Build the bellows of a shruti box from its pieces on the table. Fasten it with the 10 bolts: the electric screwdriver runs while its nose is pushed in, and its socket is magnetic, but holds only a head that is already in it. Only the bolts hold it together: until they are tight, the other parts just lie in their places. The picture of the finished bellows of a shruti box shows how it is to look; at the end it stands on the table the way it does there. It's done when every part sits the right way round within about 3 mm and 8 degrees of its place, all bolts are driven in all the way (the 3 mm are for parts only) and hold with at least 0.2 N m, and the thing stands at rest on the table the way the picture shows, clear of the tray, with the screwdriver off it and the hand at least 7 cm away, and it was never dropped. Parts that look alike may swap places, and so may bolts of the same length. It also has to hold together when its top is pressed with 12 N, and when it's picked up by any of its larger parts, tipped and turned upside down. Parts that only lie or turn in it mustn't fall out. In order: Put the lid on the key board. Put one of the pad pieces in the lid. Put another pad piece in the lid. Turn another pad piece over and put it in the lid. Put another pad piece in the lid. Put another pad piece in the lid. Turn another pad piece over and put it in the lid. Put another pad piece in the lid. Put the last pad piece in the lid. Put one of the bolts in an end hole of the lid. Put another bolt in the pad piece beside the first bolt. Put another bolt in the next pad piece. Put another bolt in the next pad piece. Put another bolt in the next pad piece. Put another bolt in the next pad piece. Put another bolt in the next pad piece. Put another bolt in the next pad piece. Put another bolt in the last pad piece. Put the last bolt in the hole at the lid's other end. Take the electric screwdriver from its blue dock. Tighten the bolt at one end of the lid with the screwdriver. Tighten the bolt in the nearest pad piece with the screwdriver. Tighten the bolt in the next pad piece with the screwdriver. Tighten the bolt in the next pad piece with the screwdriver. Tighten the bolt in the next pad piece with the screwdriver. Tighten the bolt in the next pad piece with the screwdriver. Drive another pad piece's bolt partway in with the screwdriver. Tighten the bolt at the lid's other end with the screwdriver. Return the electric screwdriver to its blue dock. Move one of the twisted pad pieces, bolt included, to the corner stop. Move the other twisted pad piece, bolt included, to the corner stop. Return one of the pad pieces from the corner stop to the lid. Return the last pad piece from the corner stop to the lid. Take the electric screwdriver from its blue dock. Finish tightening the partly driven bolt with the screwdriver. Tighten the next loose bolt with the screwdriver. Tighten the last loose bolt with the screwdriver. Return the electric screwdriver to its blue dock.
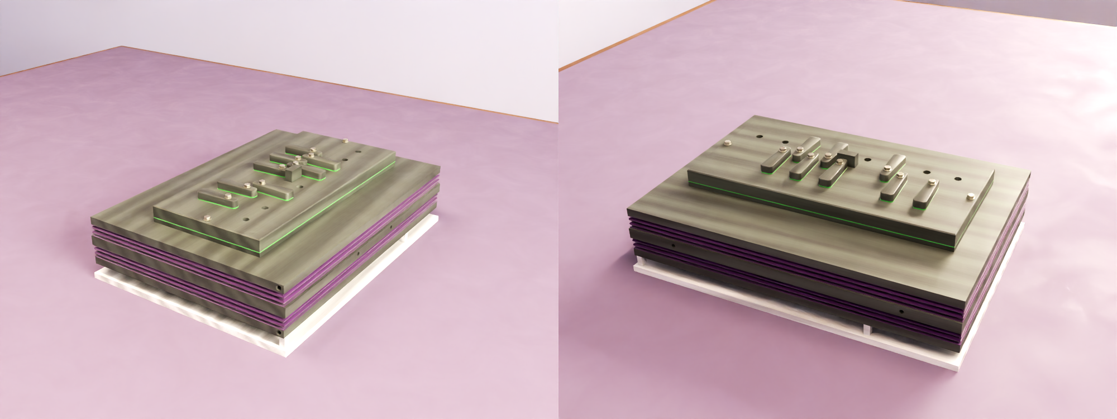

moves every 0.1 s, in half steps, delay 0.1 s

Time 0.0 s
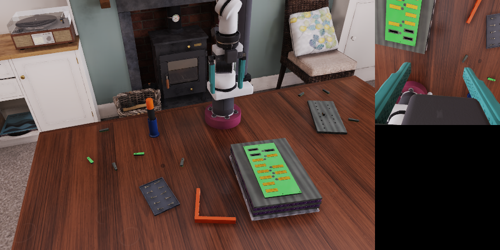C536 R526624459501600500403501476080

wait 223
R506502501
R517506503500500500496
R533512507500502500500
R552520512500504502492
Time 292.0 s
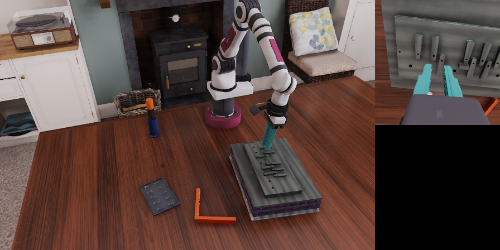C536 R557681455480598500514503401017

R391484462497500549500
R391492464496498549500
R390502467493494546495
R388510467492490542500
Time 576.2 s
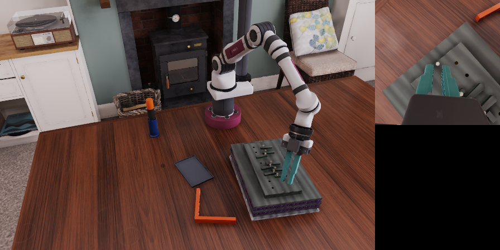C536 R569685415476589461421506561012

hold
hold
hold
hold
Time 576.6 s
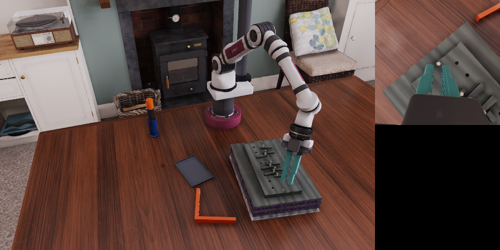C536 R569684415476589461421506561012

hold
hold
hold
hold
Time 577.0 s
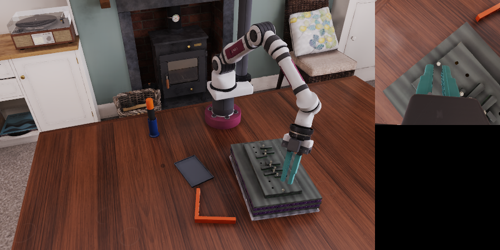C536 R569684415476589461421506561012

hold
hold
hold
hold
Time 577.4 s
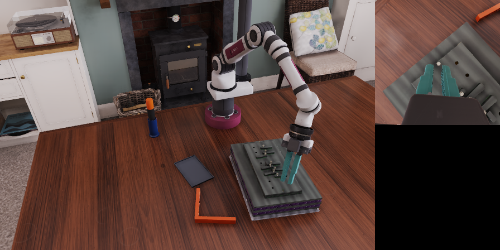C536 R569684415476589461421506561012

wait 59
R496498501
R492494499
R480486499502500502505
R460478500504502501500
R438472504506504501504
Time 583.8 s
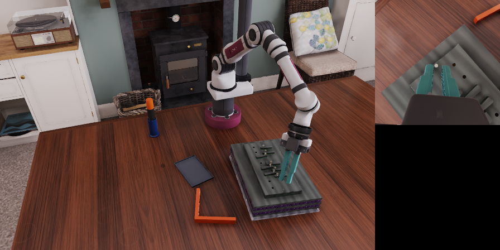C536 R566682415476589462421505561016

R416468509509504503500
R405468513511504504500
R401472515511504504500
R401474517510504502505
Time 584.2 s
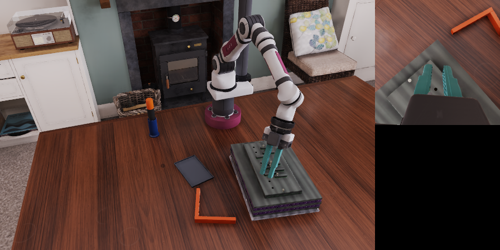C536 R547676417474591468423500563016

R402472519510504502500
R401470526510504502508
R404472531510504502500
R406476535510506500500
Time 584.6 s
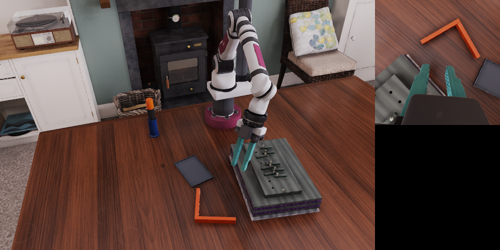C536 R526670422473593475424495565024

R409478538510506500500
R410476544510504500505
R411476552510504498500
R414476558510504498503
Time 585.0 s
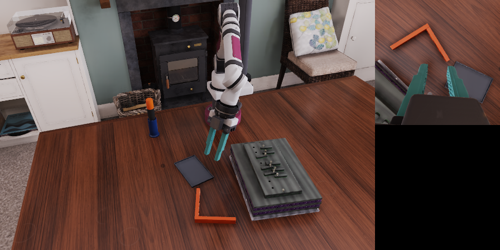C536 R506665431473595482426492567029

R417476566510504498500
R420476571508504497503
R422478571508502497500
R424482571508502497503
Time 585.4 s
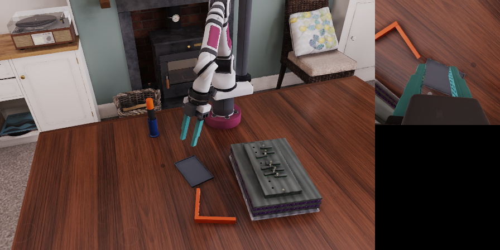C536 R488659445476596487427491568035

R426486572508504497500
R429488578508504497504
R436490585505504495500
R443494590505502495503
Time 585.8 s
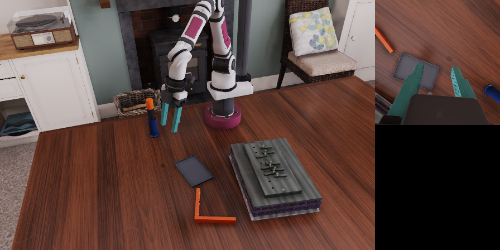C536 R473656461480598491428491568042

R447498589505502495500
R451500591503502495504
R458500594501502496500
R463502599501504496504
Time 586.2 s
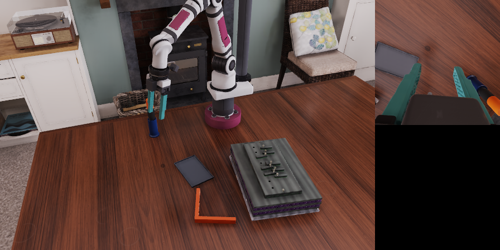C536 R462656480484598492428494569049

R467506602501504496500
R476508605499502496503
R483512610500502498500
R488516605500502498504
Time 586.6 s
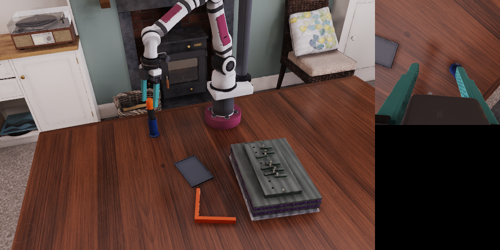C536 R455657502488599490429498570056

R496520594498502498500
R502522577
R503522558500502500500
R502516538
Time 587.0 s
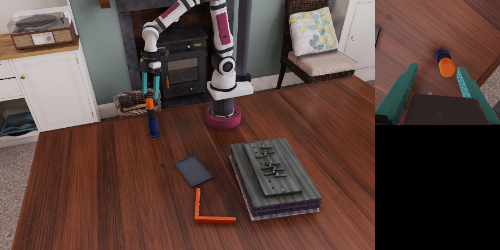C536 R454661521488598487430501571060

R501512518
R501508506502500500505
hold
hold
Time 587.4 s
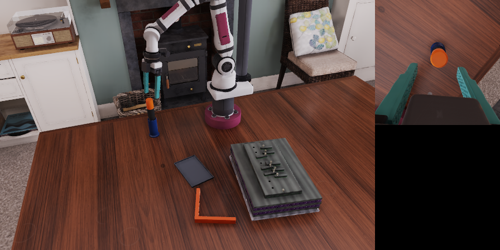C536 R455664524488599487430501571064

R500500500500500502497
hold
hold
hold
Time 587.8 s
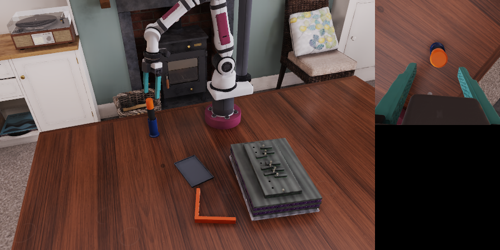C536 R455664524487598488430500571062

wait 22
R500500500500500500503
R498504500
R498512498500500500495
R495524497
R493538495500500500486
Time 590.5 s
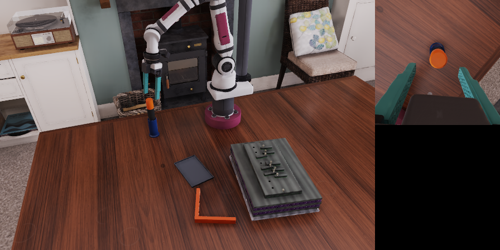C536 R454666524488598488430500571061

R493550493
R491558491500500500496
R491558491
R493554493
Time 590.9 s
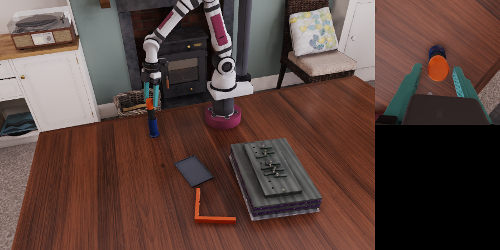C536 R452677522488599488430500571047

R495546495
R495538495
R497528494
R499520496500500502503
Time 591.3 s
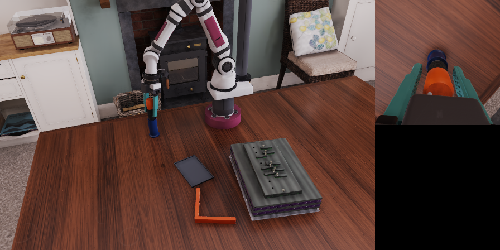C536 R451687521488599488430500571047

R500512500
R500506502500500500500
R498504500500500500496
hold
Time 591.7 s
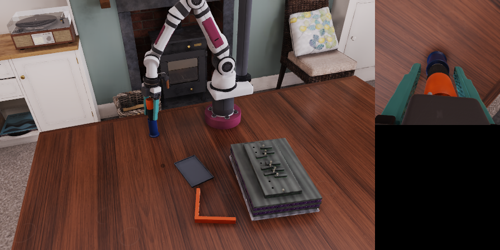C536 R451689521488599488430500571050

R500500500
R500498500500500500460
R500500500500500500460
R500500500500500500468
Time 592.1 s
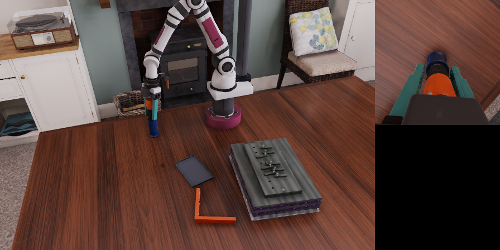C536 R451689521487598488430500571030

hold
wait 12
R500494500
R500486500
R500472500
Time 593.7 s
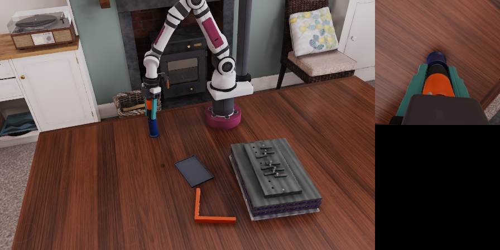C536 R451688521488599488430500571030

R500458498
R499444496
R500438498
R498436500
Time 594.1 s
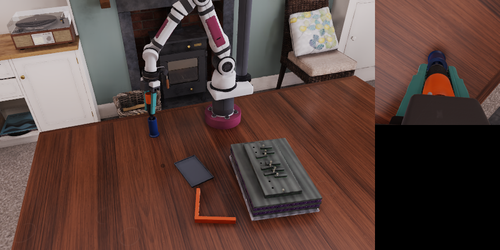C536 R451678521487598488430500571030

R496436501
R499440496500498500500
R504444487500494500500
R510452474500486500500
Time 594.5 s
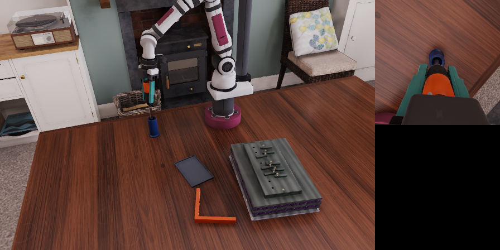C536 R451664519488598488428500570030

R516462461500480500500
R524472446500472498500
R530476433500466498500
R535480428500464498500
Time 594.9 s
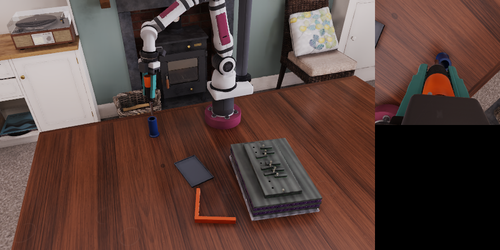C536 R455657510490599487418499557030

R539482425500462498500
R545484422500462500500
R547484422498462500500
R551486421498462498500
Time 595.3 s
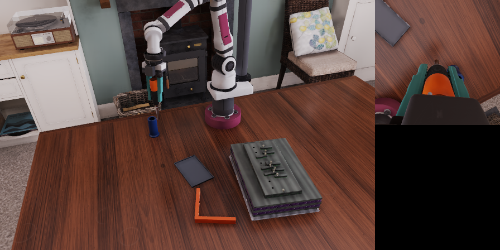C536 R465654494493599486405498533030

R554486421499462496500
R557484422500462498500
R559484424498462498500
R561490424498464498500
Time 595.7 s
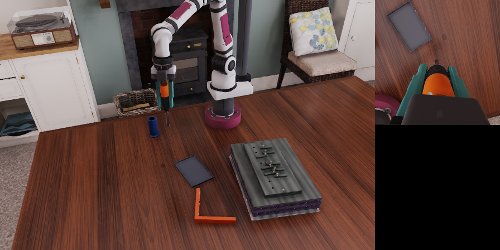C536 R477650478498599486400499505030

R565494425498464498500
R569498424498462498500
R571498424498462498500
R574496428498462498500
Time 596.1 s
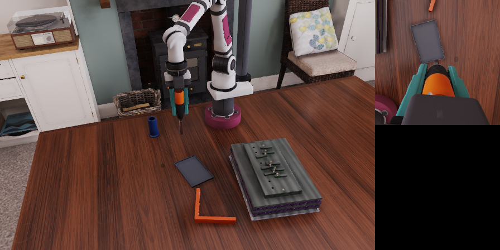C536 R493649460503599487403499474030

R578494429498462498500
R580494429498462498500
R582498429498462498500
R584500430497464496500
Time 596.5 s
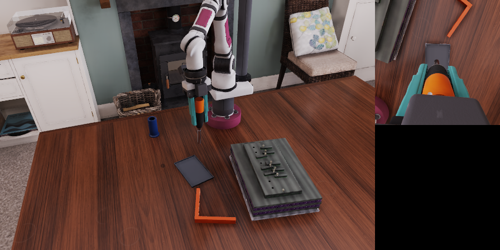C536 R510648445506599488414499448030

R587502432497464496500
R587506434498464498500
R587508436498464498500
R588508442497464496500
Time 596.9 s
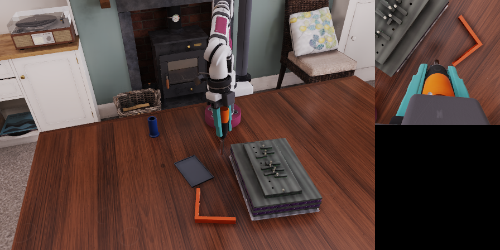C536 R527649433510599490429500430030

R591508447497464496500
R592508451498464498500
R592512451498464498500
R596512453497466496500
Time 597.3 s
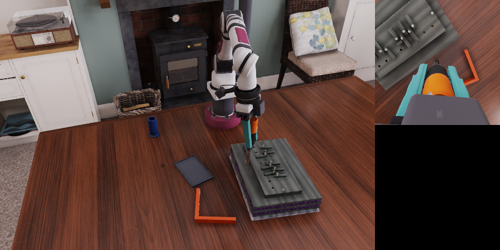C536 R546651422513599493450501413030

R596512455497466496500
R584518465497470496500
R567524477497476496500
R546526485497482496500
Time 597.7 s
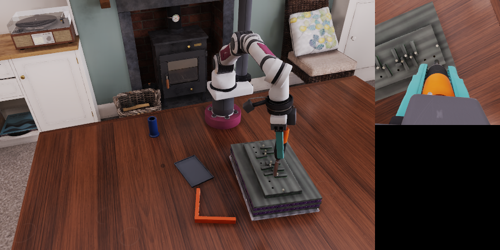C536 R565654414515599496471501404030

R529524491498490498500
R514520496
R504512499500498498500
R500504502
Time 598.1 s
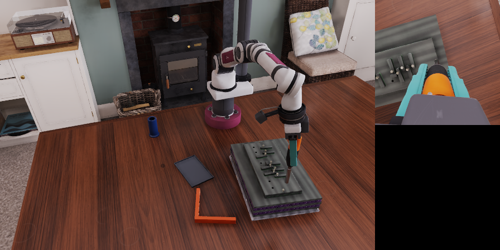C536 R570659413517599496477500403030

R500500502500500500500
R500500500
hold
hold
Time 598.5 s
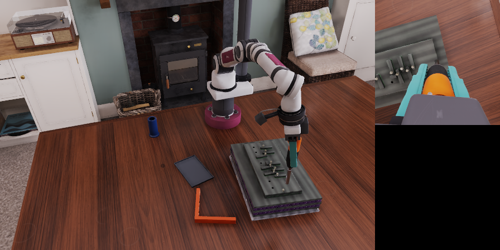C536 R571660413517598496478500402030

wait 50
R498502500
R494510503
R492518503
R492522503
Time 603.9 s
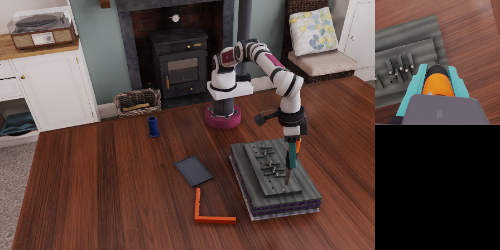C536 R570662413517598496478500402030

R492522501
R496516501
R500512500
R502506500
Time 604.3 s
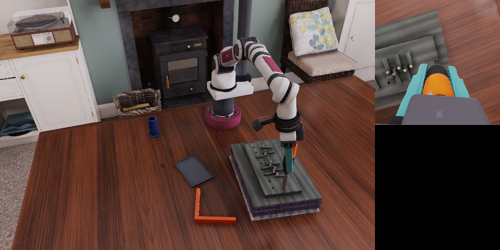C536 R569666413517598496478500402030

R502504500
R500504500
R500504500
R500504500
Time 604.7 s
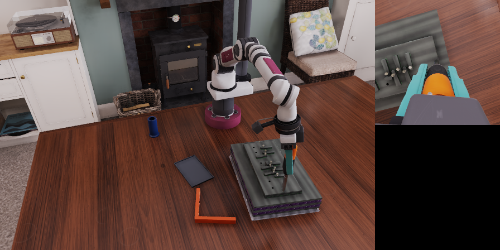C536 R569668413517598496478500403030

R500504500
hold
R500504500
hold
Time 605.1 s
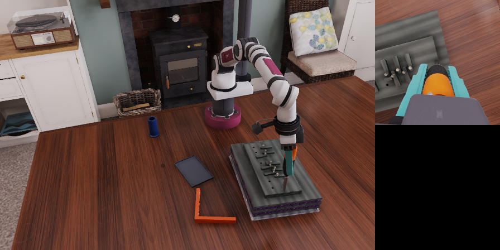C536 R569668413517598496478500403030

R500502500
R498500500
R498498500
R500496500
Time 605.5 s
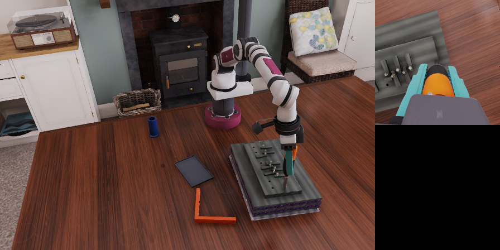C536 R569668414517598496478500403030

hold
R500496500
hold
hold
